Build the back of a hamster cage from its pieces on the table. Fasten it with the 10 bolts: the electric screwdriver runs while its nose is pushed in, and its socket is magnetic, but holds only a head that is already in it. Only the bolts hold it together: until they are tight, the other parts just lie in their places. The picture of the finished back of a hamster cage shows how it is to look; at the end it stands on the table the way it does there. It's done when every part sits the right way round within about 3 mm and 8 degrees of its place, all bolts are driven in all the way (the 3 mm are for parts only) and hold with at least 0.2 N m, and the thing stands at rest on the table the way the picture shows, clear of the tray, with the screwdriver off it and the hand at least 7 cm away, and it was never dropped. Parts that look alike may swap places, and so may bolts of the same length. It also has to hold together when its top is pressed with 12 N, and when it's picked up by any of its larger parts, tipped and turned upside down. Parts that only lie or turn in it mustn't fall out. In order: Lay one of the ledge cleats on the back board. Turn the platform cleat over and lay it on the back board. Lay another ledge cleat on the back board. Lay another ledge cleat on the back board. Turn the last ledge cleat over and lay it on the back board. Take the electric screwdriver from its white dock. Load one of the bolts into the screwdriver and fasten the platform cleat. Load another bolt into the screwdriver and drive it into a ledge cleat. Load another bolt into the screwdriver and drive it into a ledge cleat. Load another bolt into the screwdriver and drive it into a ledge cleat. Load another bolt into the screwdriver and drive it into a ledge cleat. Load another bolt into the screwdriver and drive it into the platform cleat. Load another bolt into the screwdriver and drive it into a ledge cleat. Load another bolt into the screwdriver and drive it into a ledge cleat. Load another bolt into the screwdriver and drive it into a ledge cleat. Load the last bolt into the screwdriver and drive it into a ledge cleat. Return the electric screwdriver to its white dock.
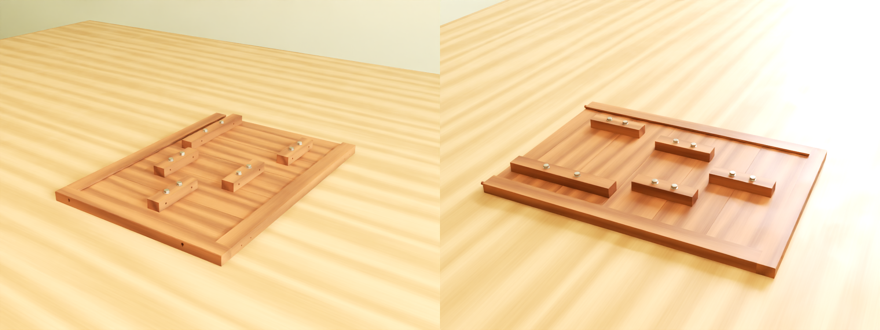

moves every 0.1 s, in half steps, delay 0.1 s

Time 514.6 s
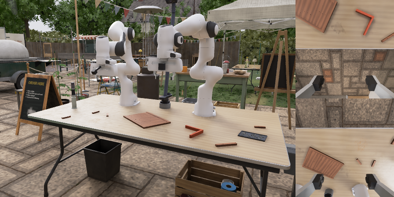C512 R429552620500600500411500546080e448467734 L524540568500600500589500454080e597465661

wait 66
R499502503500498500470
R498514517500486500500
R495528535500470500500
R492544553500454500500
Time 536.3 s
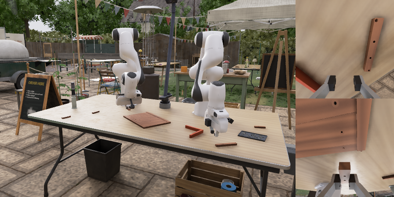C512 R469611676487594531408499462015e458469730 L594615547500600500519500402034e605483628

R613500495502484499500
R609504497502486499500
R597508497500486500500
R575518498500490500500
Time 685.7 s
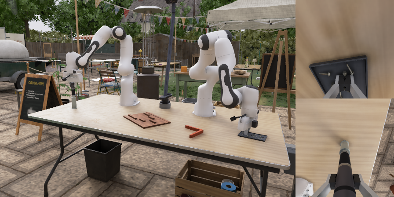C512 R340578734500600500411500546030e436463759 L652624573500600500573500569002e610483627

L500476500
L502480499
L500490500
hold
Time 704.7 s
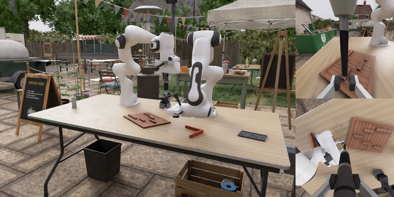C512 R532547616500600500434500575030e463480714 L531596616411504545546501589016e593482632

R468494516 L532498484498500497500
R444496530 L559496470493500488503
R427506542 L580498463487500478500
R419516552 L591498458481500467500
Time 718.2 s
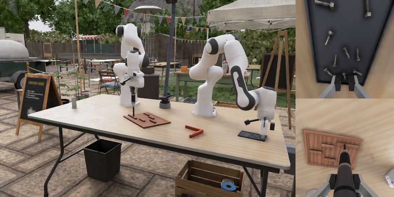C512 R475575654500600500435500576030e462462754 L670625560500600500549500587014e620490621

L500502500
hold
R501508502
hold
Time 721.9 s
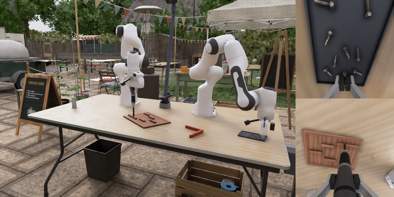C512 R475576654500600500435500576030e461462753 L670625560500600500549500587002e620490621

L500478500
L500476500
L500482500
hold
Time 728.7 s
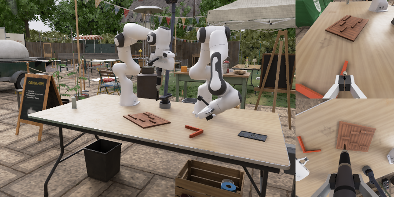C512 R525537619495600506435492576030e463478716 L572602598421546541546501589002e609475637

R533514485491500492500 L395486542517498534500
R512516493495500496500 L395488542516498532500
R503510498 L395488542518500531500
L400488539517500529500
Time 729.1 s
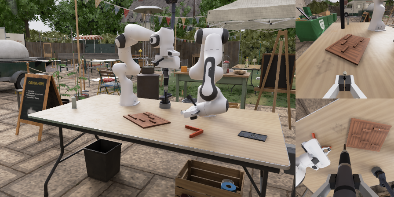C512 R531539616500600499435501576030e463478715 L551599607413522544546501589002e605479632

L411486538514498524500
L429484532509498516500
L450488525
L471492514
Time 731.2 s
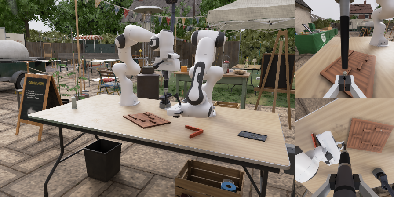C512 R531544616500600499435501576030e463479714 L531595615411505545545500589002e600481630

R500510500
hold
hold
hold
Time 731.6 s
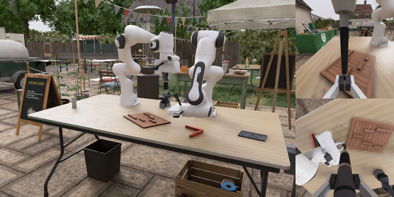C512 R531546616500600499435501576030e463479714 L531596615411505545545500589002e600482630

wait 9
R503502501
R506502499500496500500
R506502499500462500500
R500502500500420500500
R497500499501396497500
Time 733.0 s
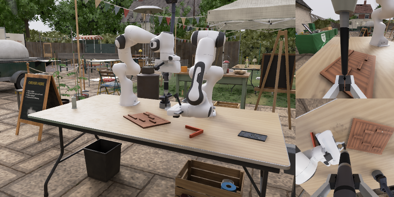C512 R532546616500600499427500569030e463480713 L531595615411505545545500589002e600482630

R497500499502390499500e479510487
R500500500500390500500
R502498499500398500500
R500498500502466499500
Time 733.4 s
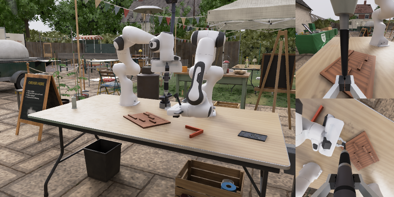C512 R531546616500600499400500495030e459481711 L531595615411505545545500589001e600481630

R500500500499550498500
R501500502500600500500
R503500501500610500500
R502500499500610500500e510496506
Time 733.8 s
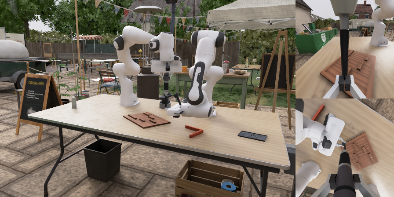C512 R531546615500600499403500522030e461481712 L531595615411505545545500589001e600482630

R503500501500606500500
R500500500499572498500
R500500500499528498500
R500500500
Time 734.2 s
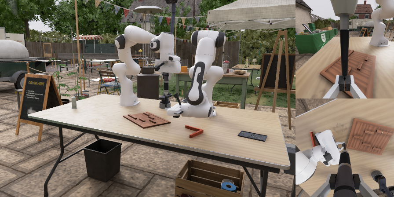C512 R532546616500600499433501575030e463480713 L531595615411505545545500589001e600482630

hold
hold
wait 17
R500502500 L498500501500500500515
hold
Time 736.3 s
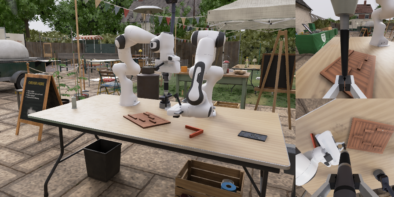C512 R532546616500600499434501576030e463480713 L531595615411505545545500589002e600481630

hold
hold
R488496507 L514500492499500498500
R466496517 L536500479500500496500
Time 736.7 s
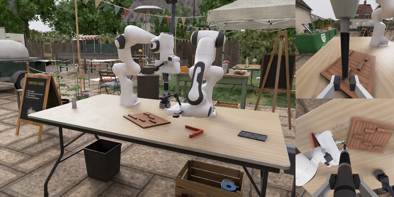C512 R532547616501600499434501575030e463480713 L531595615411505545545500589017e600481630

R441502530 L566502466495498484495
R424516540 L590506459492498470500
R417530544 L601508455490498459500
R417540544503502501500 L602510452489498453500
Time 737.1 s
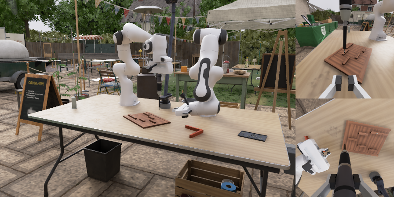C512 R518549622501600498434502575030e459473722 L546596608412520544544497590012e604478634

R418542543 L600510453487498450500
R416542539 L602510452486496448500
R423542535 L602510452485494451500
R434542529 L602510452485494453500
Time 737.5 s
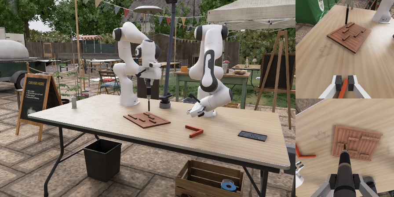C512 R501559631501600499435501576030e457467734 L568598599424553538539489592012e608471643

R455538522 L602512452485494453500
R475532512 L602512452486494455500
R492520507 L601512455488494459500
R498508504 L600510453487492461500
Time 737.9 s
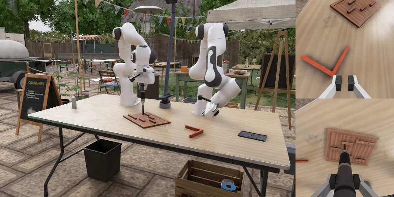C512 R492567635501600499435501576030e456466737 L592601588445579528529487595012e611468649

R500500500 L600512453486492464500
L599512452487494466500
L599514452488494468500
L601514451487494470500
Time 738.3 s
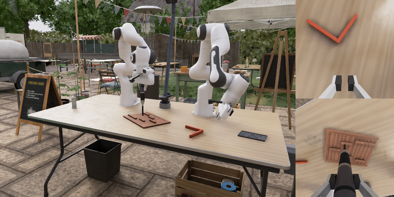C512 R492567635500600499435501576030e456466737 L611603579462591519522489597012e613468648

L602516452489494474500
L601518455489494477500
L601518455489494477500
L601516455490494478500
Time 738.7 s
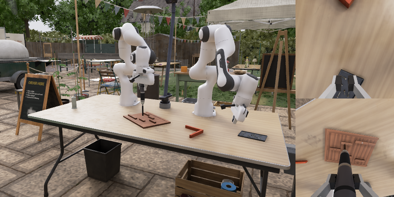C512 R492567635500600499435501576030e456466737 L632606570478597510516493598012e615471642

L600516453491496480500
L601518455491496480500
L593524457491496480500
L586526461490494483500
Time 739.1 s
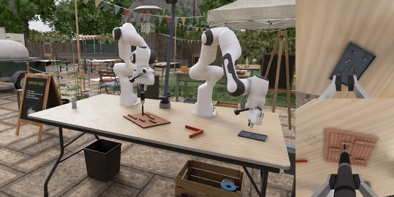C512 R492567635500600499435501576030e456466737 L653609560492600504512497599012e617477634

L562530471493496488500
L532532484496498493500
L508528493
hold
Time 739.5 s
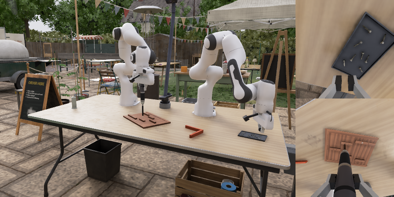C512 R492567635500600499435501576030e456466737 L664616555499600500509500600012e619484626

L500504500
hold
hold
hold
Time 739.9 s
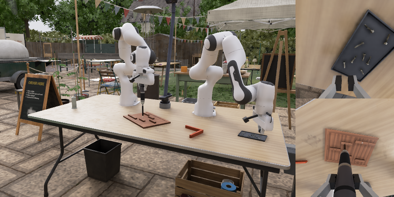C512 R492567635500600499435501576030e456466737 L664616555500600500510500600012e619485625

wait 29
R500500500 L502504499500500500503
R501504502 L503512501
R499508503 L503520501
R499508503 L502524499500500500495
R501506502 L502522499
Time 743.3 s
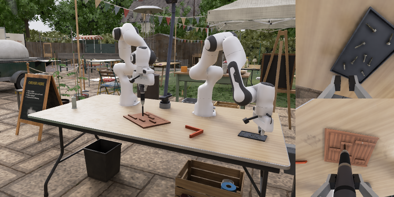C512 R492569635500600499435501576030e456466737 L665619555500600500509500600015e620487623

R501506502 L500516500
R500506500 L500508500
R498504501 L500504500
R500502500 L500504500
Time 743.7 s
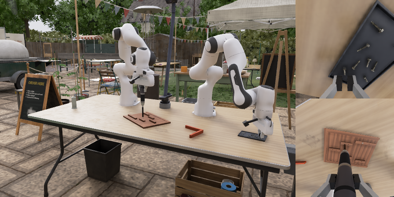C512 R492570635500600499435501576030e456466736 L665622555500600500510500600009e620488622

R500502500 L500504500
R500502500
hold
hold
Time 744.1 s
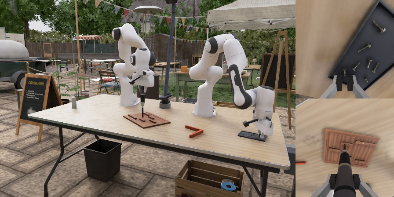C512 R492571635500600499435501576030e456466736 L665623555500600500510500600009e620489622

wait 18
R500504500
R500516500
R501526502
R501522502
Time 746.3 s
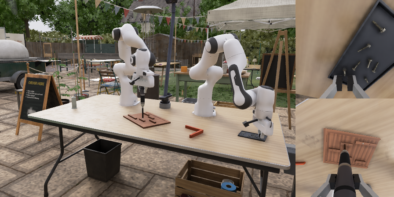C512 R492573635500600499435501576030e455467734 L665623555500600500510500600009e620489622

R501514502
R498514501
hold
hold
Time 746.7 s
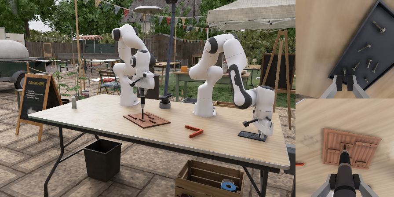C512 R493574635500600499435500576030e455467733 L665623555500600500510500600009e620489622

R499512503
hold
R499512503 L500502500
L502506499
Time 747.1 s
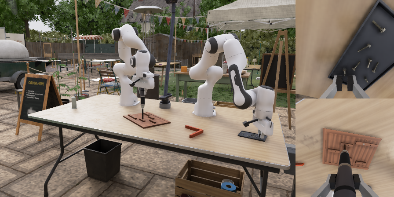C512 R493574635500600499435501576030e455467733 L665623555500600500510500600009e620489622

L502508499
R499510503 L500508500
R499508503
L500504500
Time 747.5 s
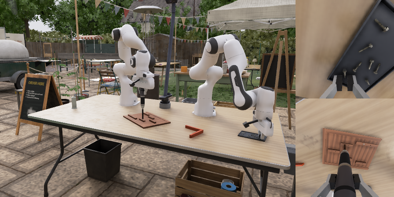C512 R493575635500600499435501576030e455467733 L665624555500600500510500600009e621490621

L500504500
R500508500
L498502501
hold
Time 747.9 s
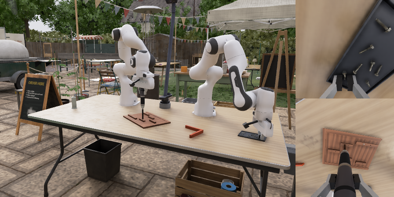C512 R493575635500600499435501576030e455467733 L665625555500600500510500600009e621490621

L500500500
hold
R499508503
hold
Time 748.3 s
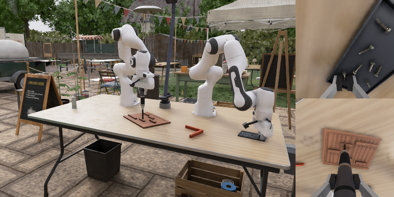C512 R493575635500600499435501576030e455467733 L665625555500600500510500600009e621490621

hold
hold
hold
R500508500
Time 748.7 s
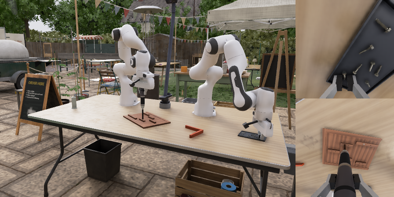C512 R493575635500600499435501576030e455467733 L665625555500600500510500600009e621490621

hold
hold
R499508503
hold
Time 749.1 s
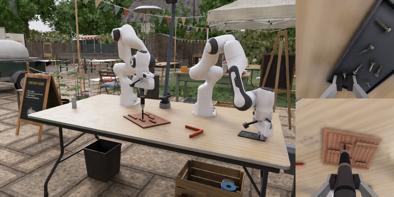C512 R493575635500600499435500576030e455467733 L665625555500600500510500600009e621490621

hold
hold
hold
R500508500 L502500499
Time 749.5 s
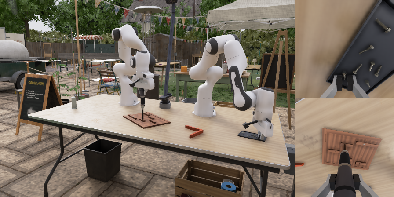C512 R493575635500600499435501576030e455467733 L665625555500600500510500600009e621490621

hold
R499508503
hold
hold
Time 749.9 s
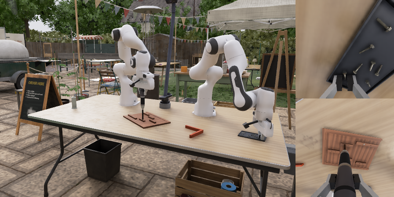C512 R492575635500600499435501576030e455467733 L665625555500600500510500600009e621490620

hold
R500508500
hold
hold
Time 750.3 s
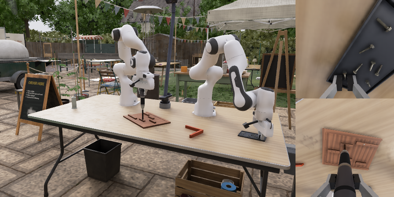C512 R493575635500600499435501576030e455467733 L665625555500600500510500600009e621490620

R499508503
hold
hold
hold
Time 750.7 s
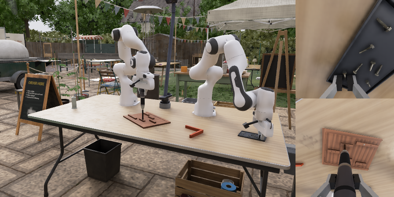C512 R493576635500600499434501575030e455467733 L665625555500600500510500600009e621490620

hold
hold
hold
R498508501
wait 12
L500502500499500494500
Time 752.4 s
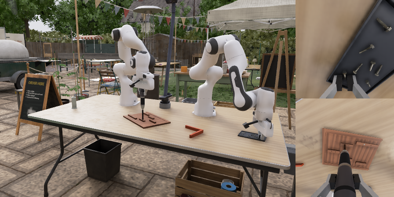C512 R492576635500600499435501576030e455467733 L665625555500600500510500600009e621490620

L500500500498500489491
L498500501499500491500
hold
hold
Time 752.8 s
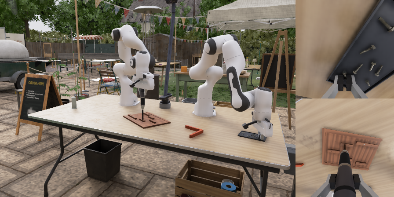C512 R493576635500600499435501576030e455467733 L665625555505600499509500600002e618490620

R499508503 L500500500
L500494500
L500486500
L500478500
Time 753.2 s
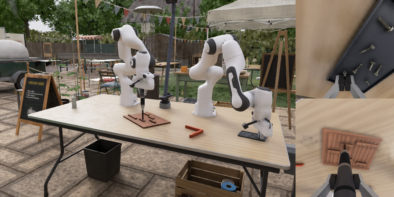C512 R492576635500600499435501576030e455467733 L665623555505600499509500600002e618489621

L502474499
L502482499
L500492500
hold
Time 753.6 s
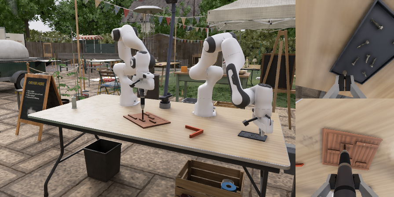C512 R493576635500600499435501576030e455467733 L665620555505600499509500600002e618487623

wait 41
R500508500
R513506486510500506500 L489490504502502503500
R531502466522500517500 L470474513505504509500
R542506453529500522500 L442468524507504517500
